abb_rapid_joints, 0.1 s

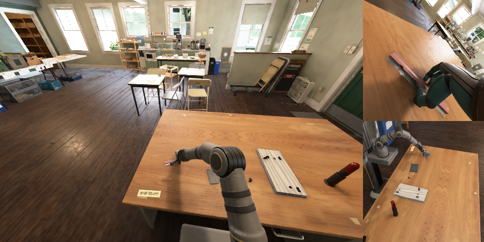R joints -12 52 21 91 88 -13 -98, 543 263 -1, 1 0 -100, 91 42 1, 12, tips 14 22 90, 14 57 91, 5 36 62. Torso joints 505. Base. Camera 26 171 733, 80 11 -59, 13 -99 0
MoveAbsJ [-11.5,52.4,20.9,91.4,88.2,-12.9,-98.4], vmax, fine, tool0;
g_MoveTo 12.1;
Set_thumb [14.3,22.0,90.1];
Set_index [14.4,57.0,91.1];
Set_middle [5.3,36.4,62.2];
Set_torso [505.4];
Set_base [0.0,0.0,0.0];

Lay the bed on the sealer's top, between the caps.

MoveAbsJ [-11.7,52.5,20.7,91.3,87.7,-12.8,-97.8], vmax, fine, tool0;
g_MoveTo 12.0;
Set_thumb [14.1,22.0,90.0];
Set_index [14.4,57.0,92.1];
Set_middle [5.2,36.6,62.4];
Set_base [0.0,0.2,0.0];
